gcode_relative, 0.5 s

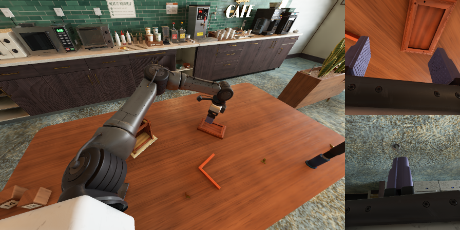R 54 -668 221, 8 -27 -96, 95 30 0, 0. L 543 488 183, -7 6 -100, 73 68 -1, 94. Base. Head 74 44. Camera 183 79 661, 20 69 -69, 96 -28 0

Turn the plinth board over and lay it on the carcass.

T1 G91 G1 X0.0 Y0.0 Z0.0 A0.0 B0.0 C0.0 S1.0
T2 G91 G1 X-6.3 Y74.0 Z-44.9 A1.6 B1.4 C1.1 S94.0
